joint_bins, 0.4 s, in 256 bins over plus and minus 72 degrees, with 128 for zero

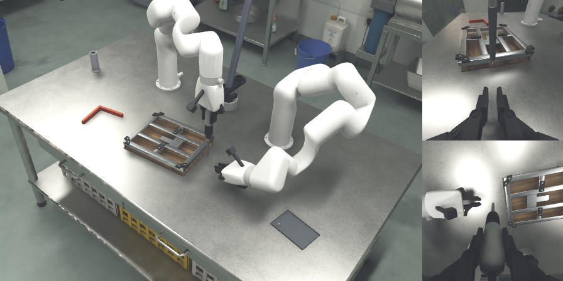R joints 51 35 11 62 -6 84 64, 400 205 1036, 0 1 -100, -5 -100 -1, 31. L joints 89 -54 -116 138 11 52 -126, 407 282 820, -8 -91 -41, -100 8 0, 14. Camera 1370 960 1989, -60 -46 -66, -63 78 3

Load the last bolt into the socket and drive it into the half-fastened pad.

127 122 128 136 129 125 130 0 128 130 128 126 127 131 127 40
